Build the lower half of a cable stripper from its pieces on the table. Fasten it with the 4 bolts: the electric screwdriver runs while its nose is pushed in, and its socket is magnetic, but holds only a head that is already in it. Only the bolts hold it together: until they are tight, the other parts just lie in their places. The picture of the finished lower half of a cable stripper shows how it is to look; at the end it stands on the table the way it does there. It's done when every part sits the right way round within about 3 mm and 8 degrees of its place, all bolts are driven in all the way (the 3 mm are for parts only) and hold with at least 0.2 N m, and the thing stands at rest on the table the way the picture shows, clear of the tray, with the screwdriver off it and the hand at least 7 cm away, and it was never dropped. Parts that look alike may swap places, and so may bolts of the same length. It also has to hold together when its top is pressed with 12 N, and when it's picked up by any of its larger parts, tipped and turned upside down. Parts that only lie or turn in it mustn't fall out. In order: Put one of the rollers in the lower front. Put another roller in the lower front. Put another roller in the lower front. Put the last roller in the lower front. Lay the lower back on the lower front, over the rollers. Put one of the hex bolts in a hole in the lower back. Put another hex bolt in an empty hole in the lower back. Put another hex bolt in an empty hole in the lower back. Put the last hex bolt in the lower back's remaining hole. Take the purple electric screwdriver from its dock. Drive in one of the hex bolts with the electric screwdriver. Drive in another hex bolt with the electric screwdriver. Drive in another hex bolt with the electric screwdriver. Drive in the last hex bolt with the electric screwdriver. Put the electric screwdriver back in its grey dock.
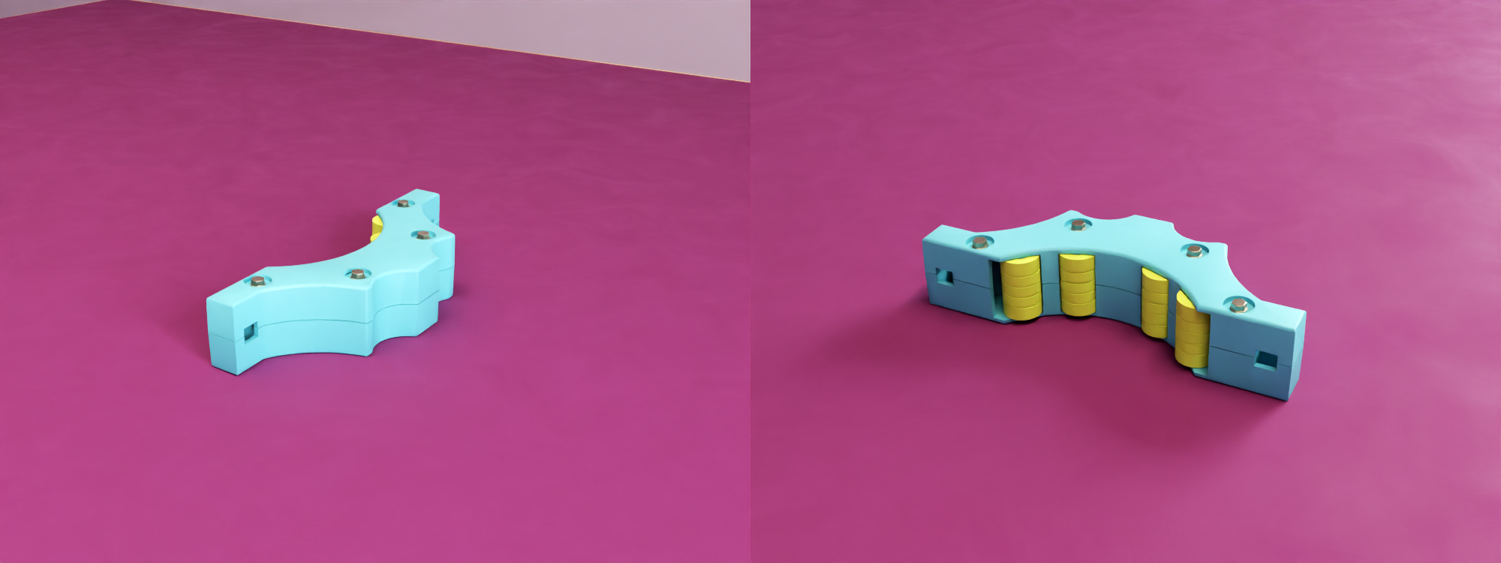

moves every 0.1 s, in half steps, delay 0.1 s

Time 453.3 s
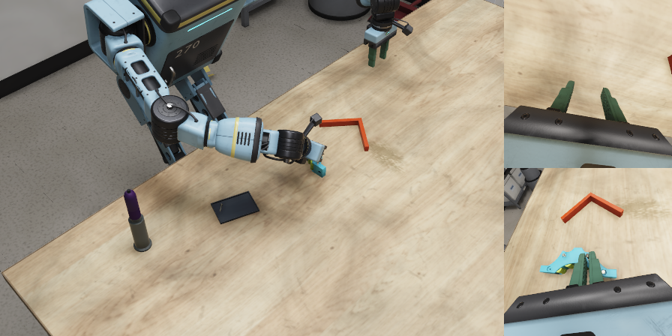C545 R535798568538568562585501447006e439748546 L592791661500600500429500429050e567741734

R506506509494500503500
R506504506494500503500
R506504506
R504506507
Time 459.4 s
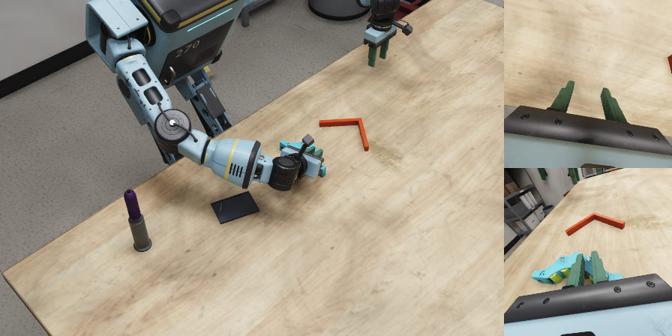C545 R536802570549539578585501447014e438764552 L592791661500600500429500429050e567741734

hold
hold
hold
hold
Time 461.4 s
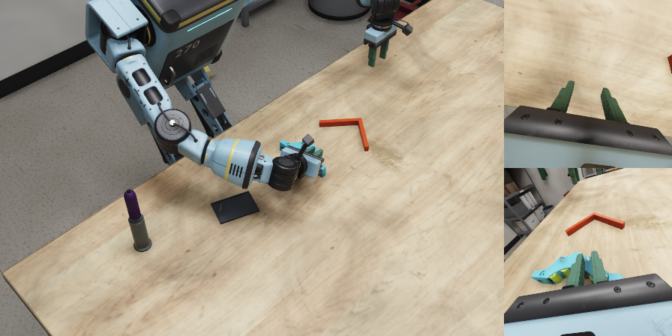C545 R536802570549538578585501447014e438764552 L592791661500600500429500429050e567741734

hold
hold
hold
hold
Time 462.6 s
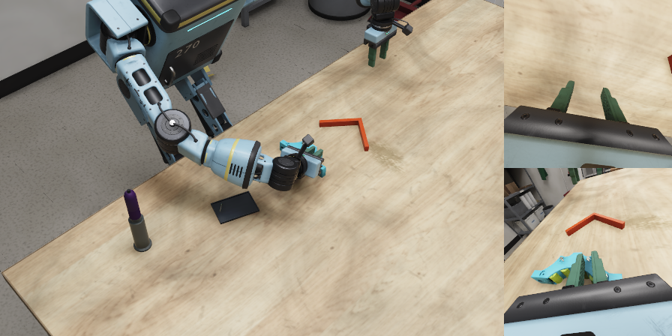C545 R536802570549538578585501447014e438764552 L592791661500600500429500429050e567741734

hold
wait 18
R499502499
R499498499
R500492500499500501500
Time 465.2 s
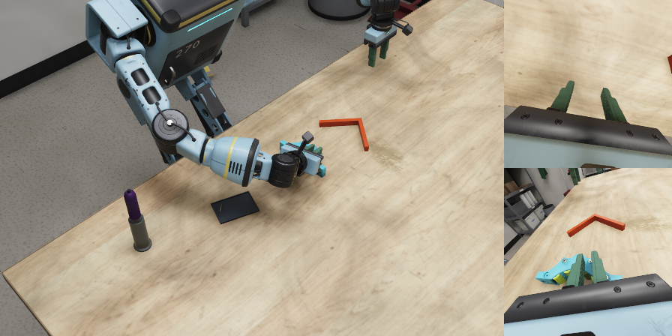C545 R535800570548540578585501447014e437763550 L592791661500600500429500429050e567741734

R463486477479494513500
R448490467470490515500
R432496460462486521500
R421498454455486522500e459432467
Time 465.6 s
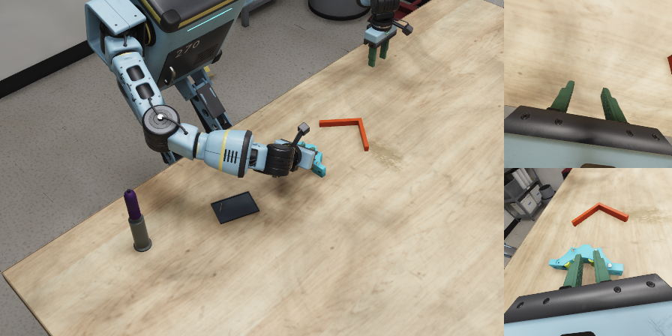C545 R527797565540557572587501451020e432754544 L592791661500600500429500429050e567741734

R414500450452486522500
R411502444452484522500
R411510438450484521500
R411512438449484519500e456446484
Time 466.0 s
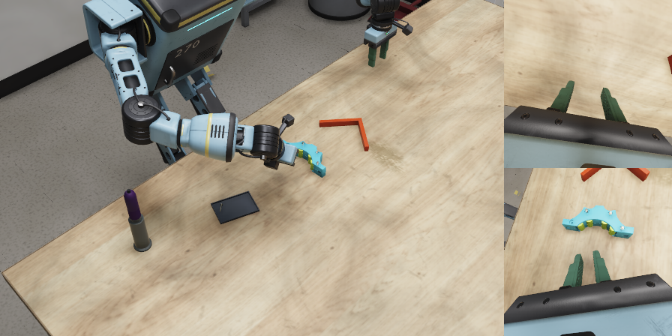C545 R507797552519587546593500462020e419738537 L592791661500600500429500429050e567741734

R413510443449486519500
R413510443448486518500
R413512440446484517500
R418516443450486515500e453474495
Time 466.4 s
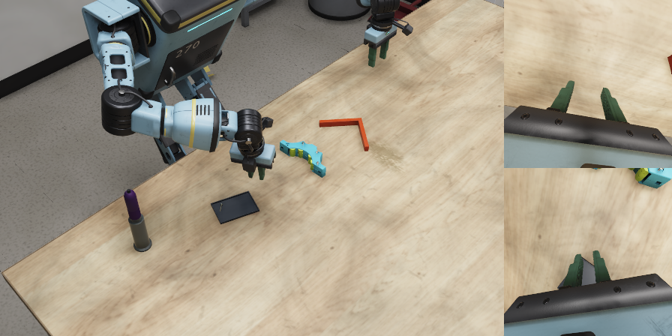C545 R490799541505599515596499471020e411730535 L592791661500600500429500429050e567741734

R424520451456488512500
R435520460463490508500
R448516467472492505500
R461514477482494504500e477496500
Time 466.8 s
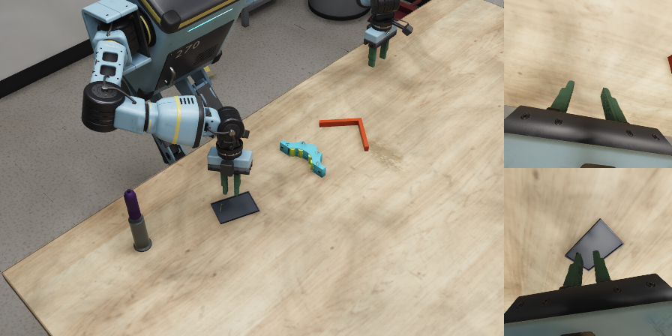C545 R473803529497598481598500481020e401727534 L592791661500600500429500429050e567741734

R473514484489498503500
R486508491494500503500
hold
hold
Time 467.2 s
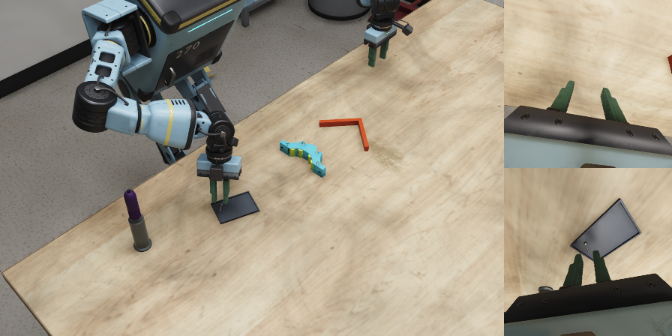C545 R467805526495596471599500483020e397727534 L592791661500600500429500429050e567742734

hold
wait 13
R500500500500500500491
R500502500
R500504500
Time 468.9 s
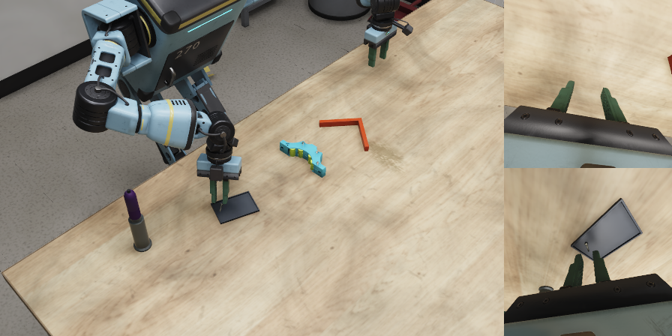C545 R467806526495596471599500483012e397727534 L592791661500600500429500429050e567742734

R501506501
R503508503
R501508504
R500508506500498500500
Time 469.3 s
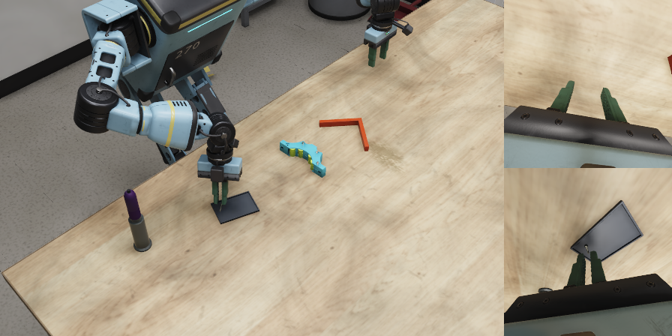C545 R467807526495596471599500483011e398727534 L592791661500600500429500429050e567742734

R501510504
R500512503
R500512503
R500510503
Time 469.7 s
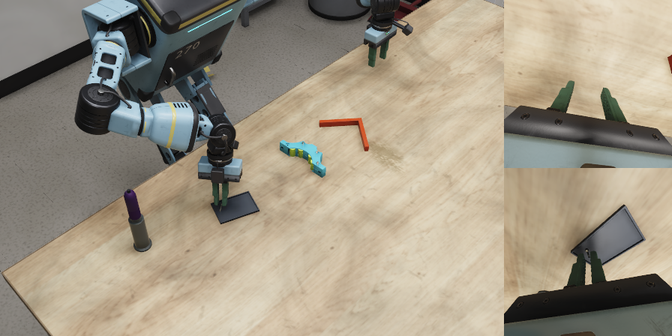C545 R467810527495596471599501484011e399729534 L592791661500600500429500429050e567742734

R501508501
R501508501
R501508501
R500508500
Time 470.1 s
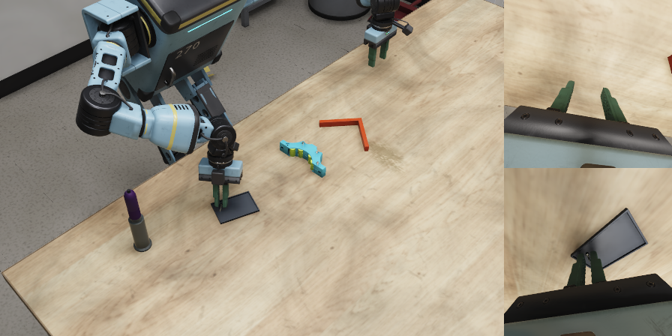C545 R467811527495596471599500484011e399730534 L592791661500600500429500429050e567742734

R499506499
R497504500
R500500500
hold
R500500500
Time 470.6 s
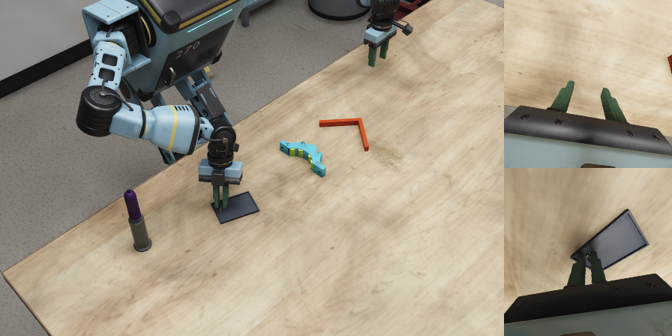C545 R467812527495596471599500484011e399730534 L592791661500600500429500429050e567742734

hold
hold
hold
hold
hold
R500500500500500500489
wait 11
R500496500
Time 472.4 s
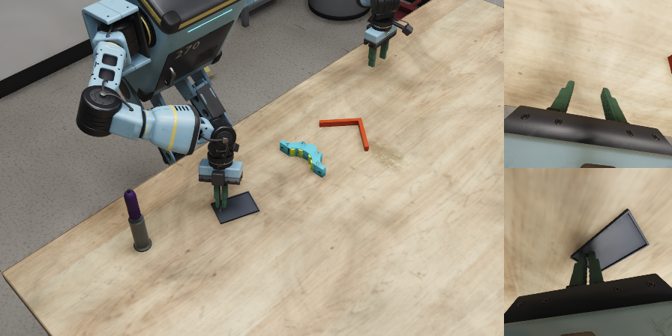C545 R467812527495596471599500484006e399730534 L592791661500600500429500429050e567742734

R500490500
R500484500
R503478503501500499500
R510472510509502497500
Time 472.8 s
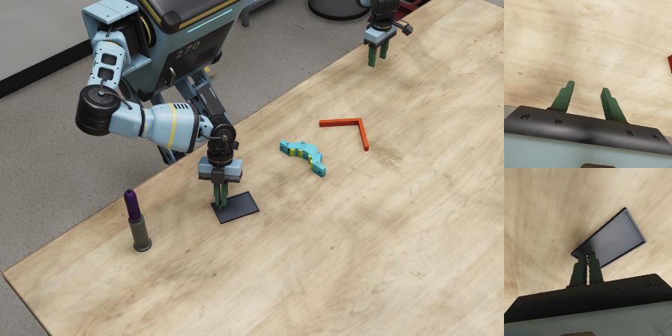C545 R467809527495596471599500484006e399729534 L592791661500600500429500429050e567742734

R520468520517502497500
R532470533527502496500
R543472547535504493500
R557476561544506490500e531502500
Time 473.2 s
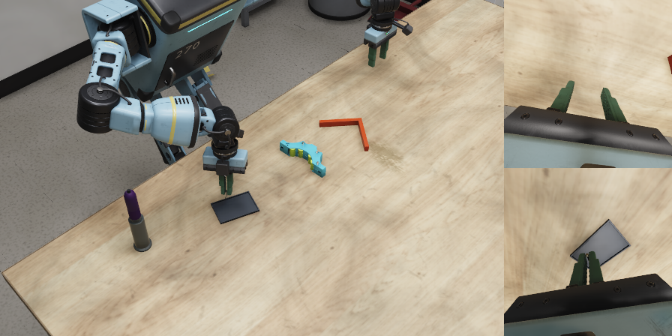C545 R474802535498600490598500482006e400728534 L592791661500600500429500429050e567742734

R570478571551506489500 Le500500500
R576478580554506489500
R580478581554506486500
R576486580557506486500
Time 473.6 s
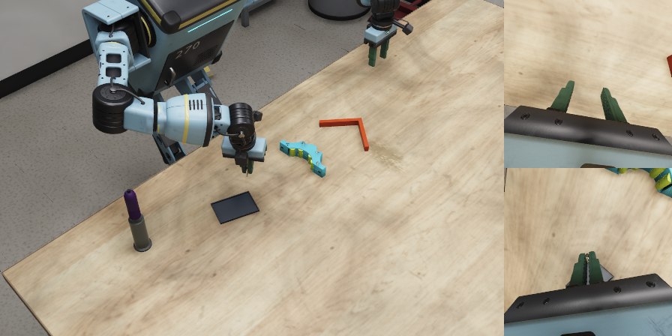C545 R488797549506597524597500478006e408729534 L592791661500600500429500429050e567741734

R576484577555506485500
R574494576551506486500
R570502571545506486500
R559506560537506489500e538546516
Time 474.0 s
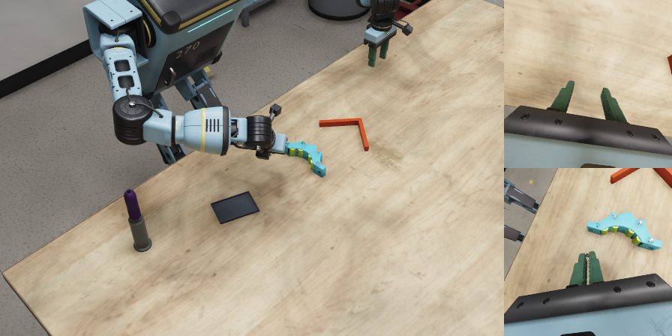C545 R507795568518576563596500473006e420743537 L592791661500600500429500429050e567742734

R546508547526504492500
R532510533517502494500
R520508520510502496500
hold
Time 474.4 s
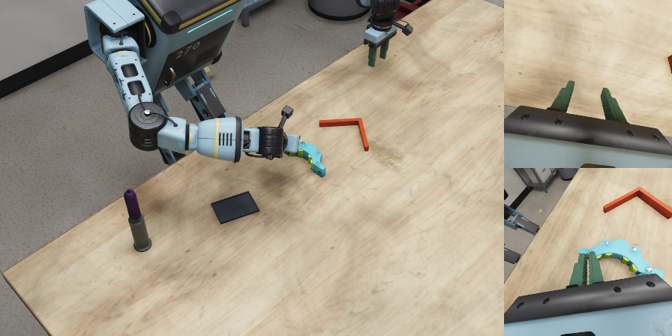C545 R514797576523565573596499471006e426749540 L592791661500600500429500429050e567742734

R501502501
hold
hold
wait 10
R500500503499500501500
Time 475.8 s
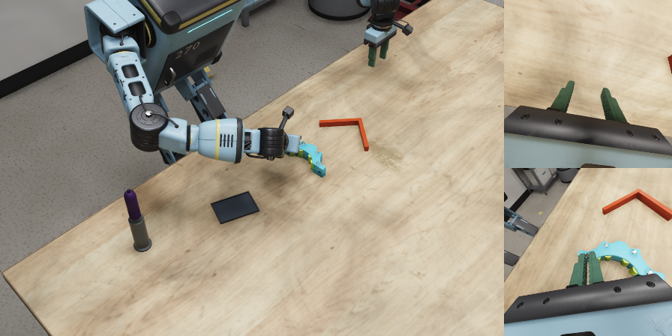C545 R514797576523565573596499471006e426750540 L592791661500600500429500429050e567742734

R500502506496500501500
R501504510493500501500
R503506511493500501500
R503506511493500501500
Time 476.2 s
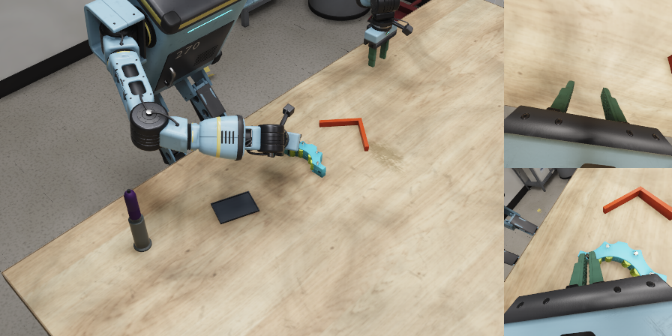C545 R515798578522568570596499470006e426749540 L592791661500600500429500429050e567742734

R503504511494500503500
R503504511494500503500
R501506510
R503506509
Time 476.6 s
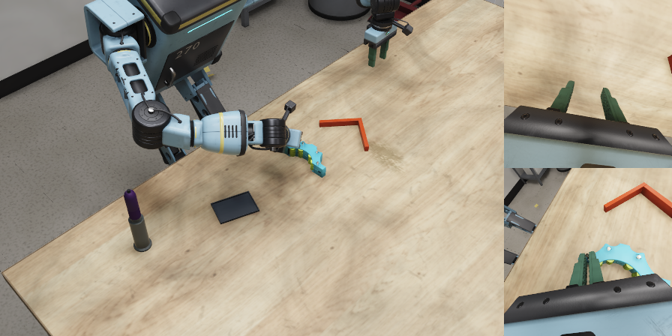C545 R515799580521571567596500471006e427748540 L592791661500600500429500429050e567742734

R501506507
R501506504
hold
R500504500
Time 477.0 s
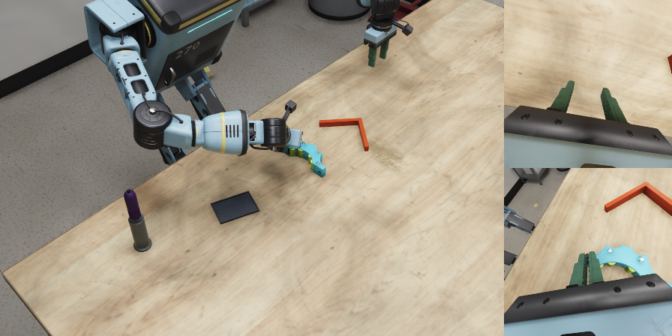C545 R516800581521571567596500471006e428748541 L592791661500600500429500429050e567742734

hold
R501504499
R501504499
R500504500
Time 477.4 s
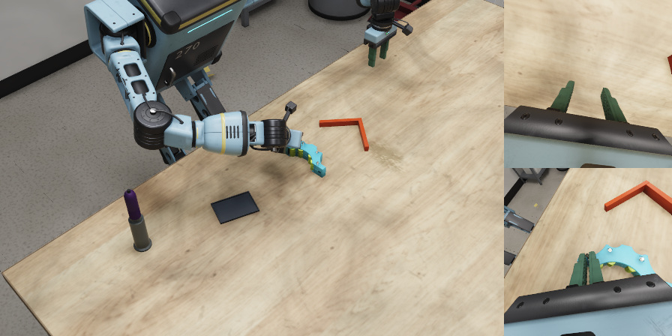C545 R516801581521571567596500471006e428749541 L592791661500600500429500429050e567742734

R499504499
R500500500
hold
R500500500
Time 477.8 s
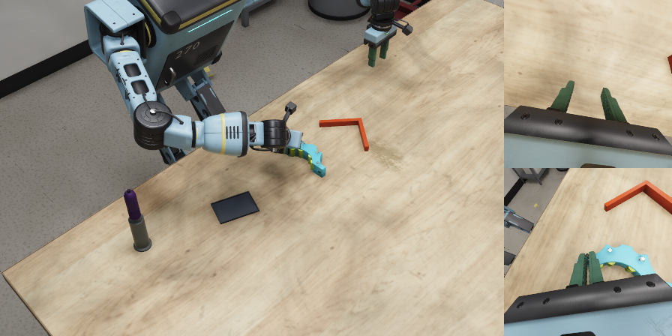C545 R516801581521571567596500471006e428749541 L592791661500600500429500429050e567742734

hold
hold
hold
hold
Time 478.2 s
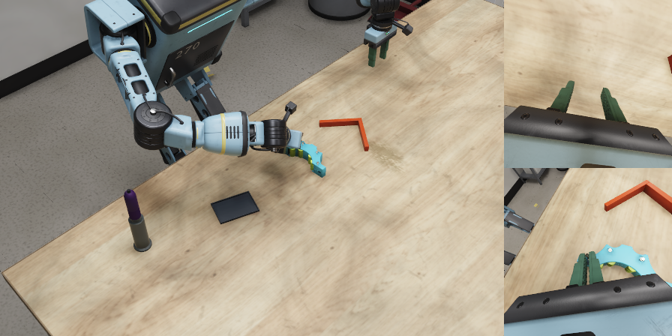C545 R516801581521571567596500471006e428749541 L592791661500600500429500429050e567742734

hold
R501500499
R503502497
R501502499
R499502499
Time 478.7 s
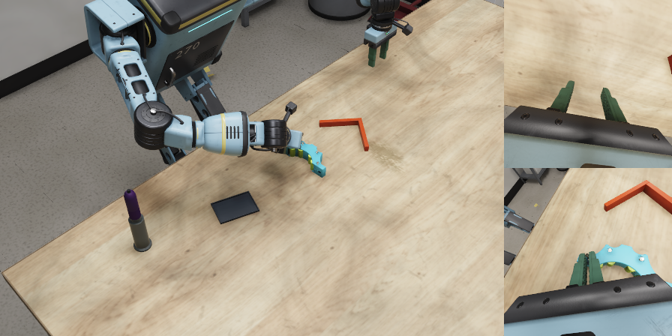C545 R516801581521571567596500471006e428749541 L592791661500600500429500429050e567742734

R496500501
R494500503
hold
R501502501
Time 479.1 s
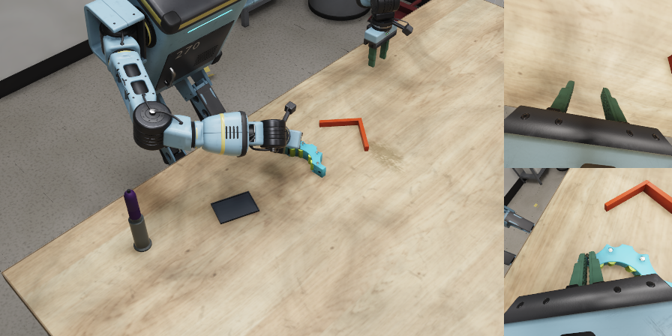C545 R515801581521571567596500470006e427749540 L592791661500600500429500429050e567742734

R504502501
R504502501
R503502500501500499500
R500502500506500497500
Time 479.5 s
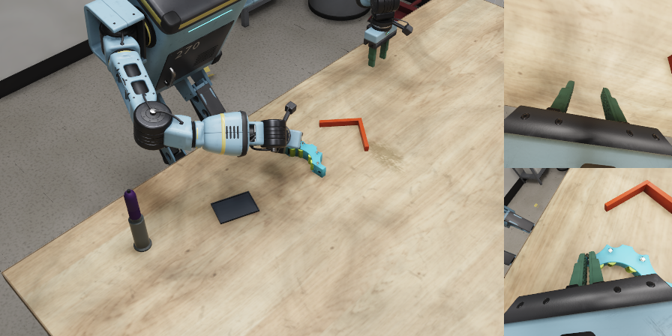C545 R516801581521571567596500471006e428749541 L592791661500600500429500429050e567742734

R499500499514500494500
R500498497523500495500
R500496497527500493500
R500498497527500490500
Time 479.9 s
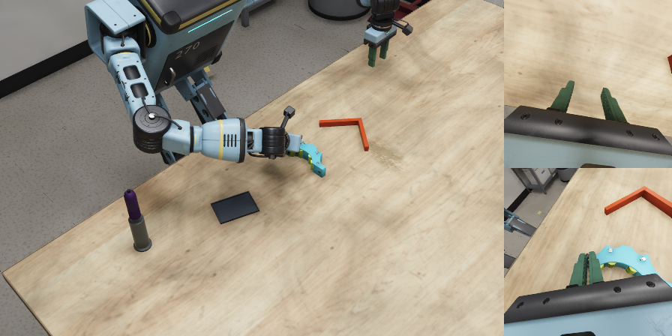C545 R516801581523563574596500471006e427753541 L592791661500600500429500429050e567742734

R499500496524500490500
R497502494521500493500
R497502497520500495500
R497502497516500496500
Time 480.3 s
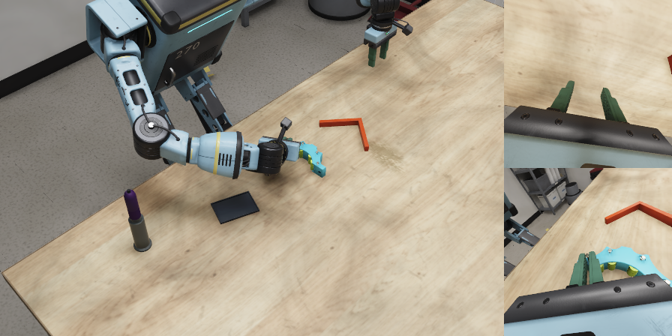C545 R515801580527545585596499470006e425762544 L592791661500600500429500429050e567742734

R499504499509500497500
R499504499504500499500
R500504500
R501504499
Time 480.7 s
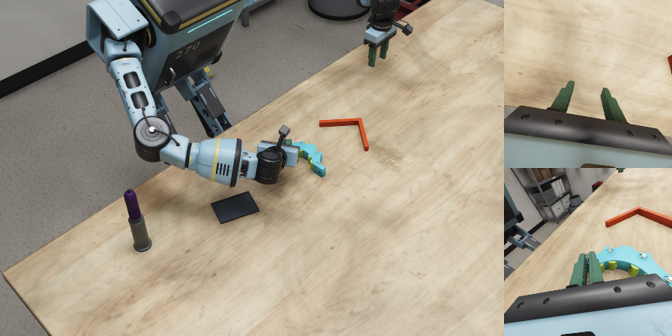C545 R515802580528539588595499470006e425764545 L592791661500600500429500429050e567742734

R500504500
R500502500
hold
hold
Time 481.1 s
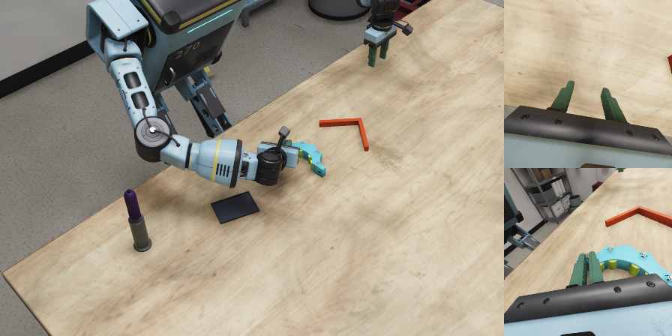C545 R515802580528539588595499470006e426764545 L592791661500600500429500429050e567742734

hold
R500500500500500500515
R500500500500500500508
hold
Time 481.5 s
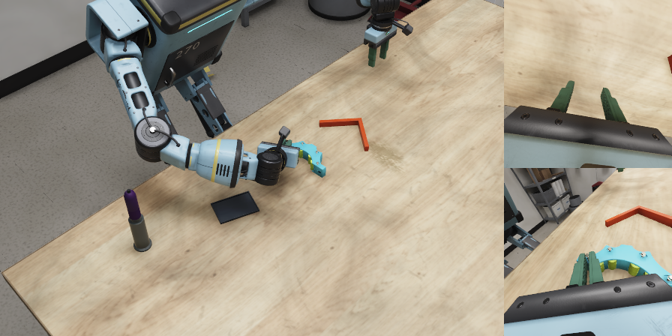C545 R515802580528539588596499470010e426764545 L592791661500600500429500429050e567742734

hold
hold
hold
hold
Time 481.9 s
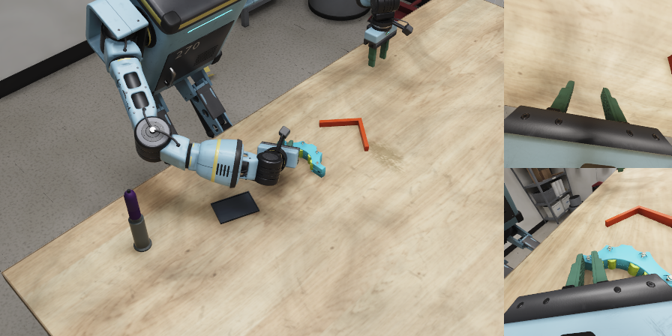C545 R515802580528539588596499470014e426764545 L592791661500600500429500429050e567742734

hold
hold
hold
hold
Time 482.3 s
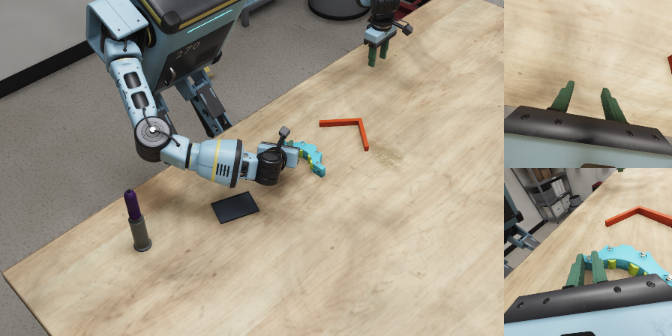C545 R515802580528539588596499470014e426764545 L592791661500600500429500429050e567742734

hold
hold
hold
hold
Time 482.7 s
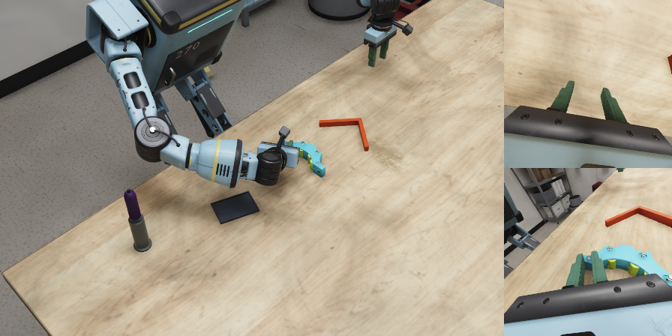C545 R515802580528539588596499470014e426764545 L592791661500600500429500429050e567742734

hold
hold
hold
hold
